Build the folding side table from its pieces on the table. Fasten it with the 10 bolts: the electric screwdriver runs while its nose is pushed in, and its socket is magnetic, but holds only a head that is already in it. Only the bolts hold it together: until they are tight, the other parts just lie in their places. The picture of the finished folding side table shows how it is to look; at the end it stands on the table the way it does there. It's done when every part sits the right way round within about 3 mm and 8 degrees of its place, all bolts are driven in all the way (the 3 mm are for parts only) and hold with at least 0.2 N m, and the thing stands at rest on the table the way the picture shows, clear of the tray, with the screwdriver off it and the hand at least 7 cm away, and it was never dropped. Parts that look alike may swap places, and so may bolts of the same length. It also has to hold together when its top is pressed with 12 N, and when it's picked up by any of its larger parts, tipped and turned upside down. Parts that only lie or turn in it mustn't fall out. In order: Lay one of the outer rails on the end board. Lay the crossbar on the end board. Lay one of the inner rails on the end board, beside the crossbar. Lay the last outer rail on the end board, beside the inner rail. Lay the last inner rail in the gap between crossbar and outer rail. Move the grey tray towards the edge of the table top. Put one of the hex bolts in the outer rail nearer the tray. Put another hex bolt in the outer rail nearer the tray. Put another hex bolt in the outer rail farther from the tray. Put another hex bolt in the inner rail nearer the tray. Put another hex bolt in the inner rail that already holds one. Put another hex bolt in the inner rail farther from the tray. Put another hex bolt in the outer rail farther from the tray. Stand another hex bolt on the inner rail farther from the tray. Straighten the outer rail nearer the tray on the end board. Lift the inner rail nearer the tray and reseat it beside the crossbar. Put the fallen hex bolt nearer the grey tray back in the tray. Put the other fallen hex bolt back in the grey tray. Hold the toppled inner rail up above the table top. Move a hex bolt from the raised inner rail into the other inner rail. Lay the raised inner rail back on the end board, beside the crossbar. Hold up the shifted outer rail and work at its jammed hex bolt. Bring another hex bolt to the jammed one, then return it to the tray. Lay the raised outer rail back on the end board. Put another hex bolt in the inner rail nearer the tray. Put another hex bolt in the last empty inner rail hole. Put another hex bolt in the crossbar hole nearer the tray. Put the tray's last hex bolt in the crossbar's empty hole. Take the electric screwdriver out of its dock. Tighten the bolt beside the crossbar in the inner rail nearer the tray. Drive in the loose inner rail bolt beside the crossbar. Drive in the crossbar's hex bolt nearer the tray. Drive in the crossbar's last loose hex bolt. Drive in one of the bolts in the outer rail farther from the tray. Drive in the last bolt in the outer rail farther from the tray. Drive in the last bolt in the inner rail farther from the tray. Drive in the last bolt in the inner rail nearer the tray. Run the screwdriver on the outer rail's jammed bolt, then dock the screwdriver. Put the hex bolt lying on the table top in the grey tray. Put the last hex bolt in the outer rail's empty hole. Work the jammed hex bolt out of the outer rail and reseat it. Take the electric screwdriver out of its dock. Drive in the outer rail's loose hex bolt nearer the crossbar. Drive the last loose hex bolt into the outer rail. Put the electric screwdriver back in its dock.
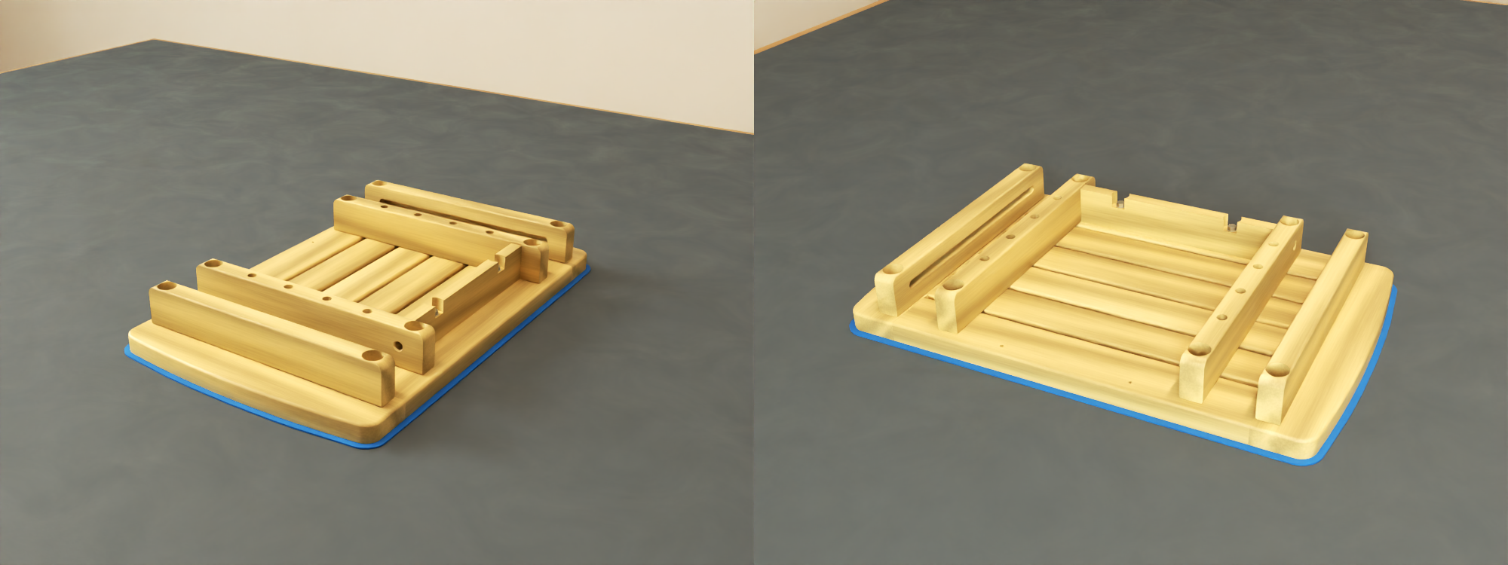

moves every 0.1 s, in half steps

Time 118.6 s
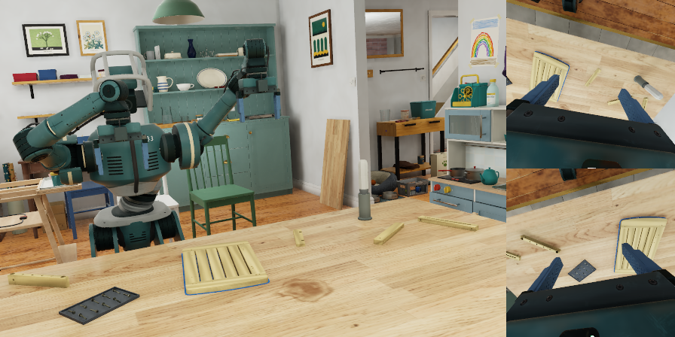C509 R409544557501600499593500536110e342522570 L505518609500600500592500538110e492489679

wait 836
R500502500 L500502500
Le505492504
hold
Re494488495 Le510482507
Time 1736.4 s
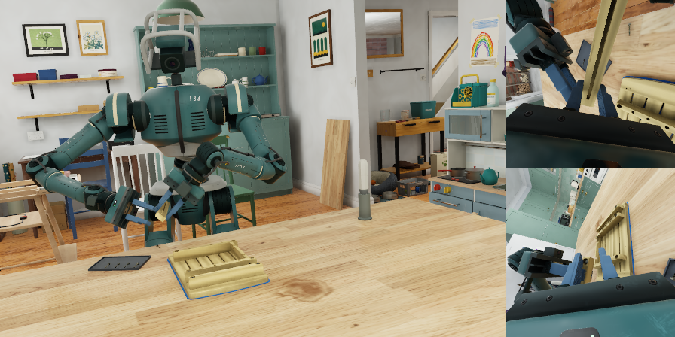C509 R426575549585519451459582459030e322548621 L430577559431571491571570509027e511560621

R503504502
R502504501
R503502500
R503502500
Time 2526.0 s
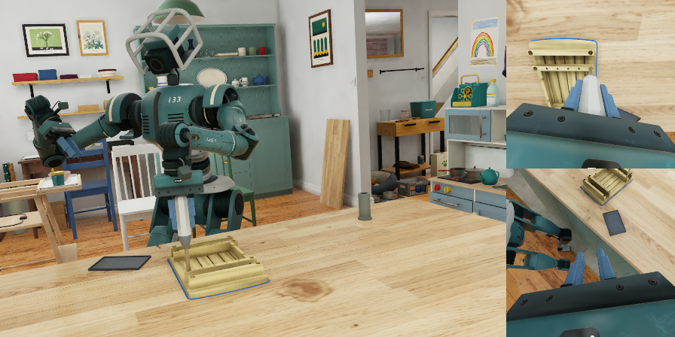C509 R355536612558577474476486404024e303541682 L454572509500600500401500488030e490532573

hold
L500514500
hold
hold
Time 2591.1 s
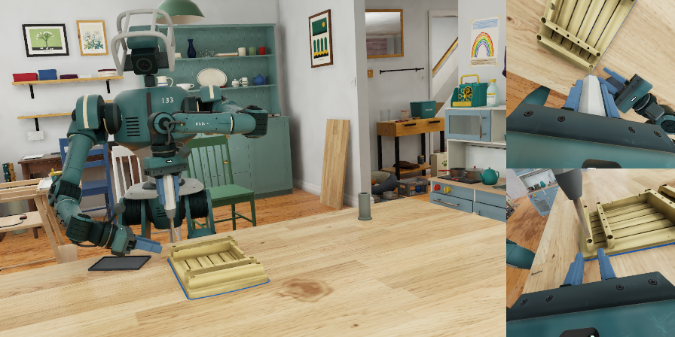C509 R428599552585543531534501406026e346567600 L438567555499600501420500439030e500519597

R504502501
R509502502
R512504501500500500495
R512504501
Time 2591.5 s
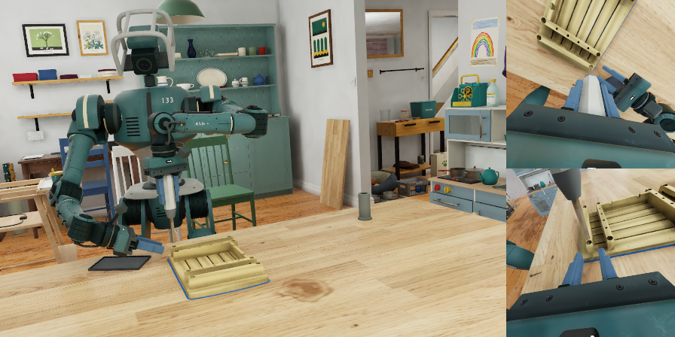C509 R430599552585543531534501406028e347567600 L438567555499600500420500439030e500519597

R510504503
R509504504
R509504504
R509504504
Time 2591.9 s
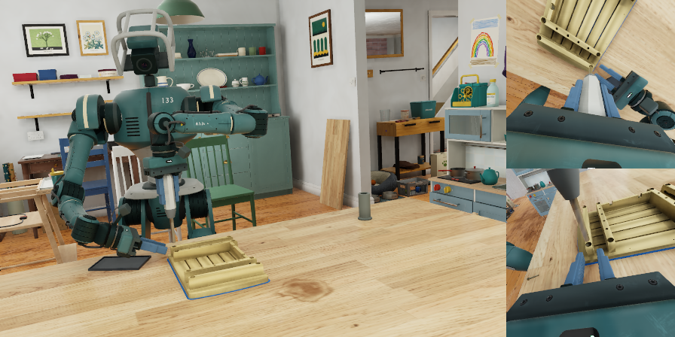C509 R432600553585543531534501406024e349567600 L438567555499600501420500439030e500519597

R509506504
R509506504
R509506504
R509506504
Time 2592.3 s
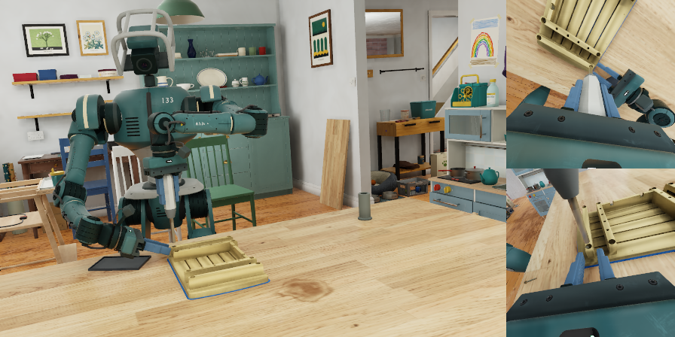C509 R434601554585543531534501406024e350567601 L438567555499600501420500439030e500519597

R510504503
R510504503
R509504504
R509504504
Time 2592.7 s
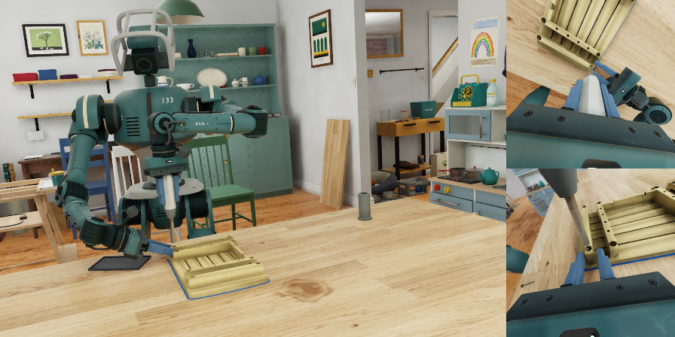C509 R436603555585543531534501406024e351568601 L438567555499600501420500439030e500519597

R508504503
R506504502
R504504501
R503502502
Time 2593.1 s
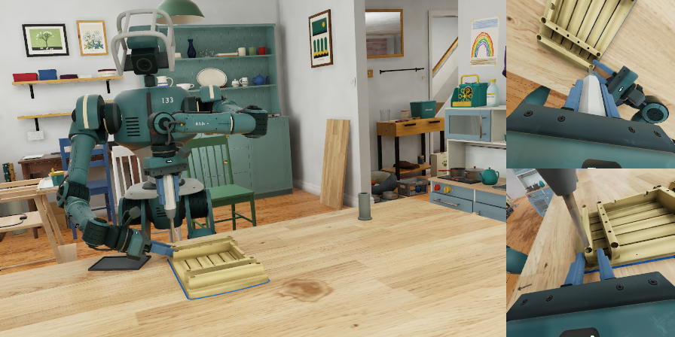C509 R437603555585543531534501406024e352568601 L438567555499600501420500439030e500519597

R503500502
R502500501
hold
hold
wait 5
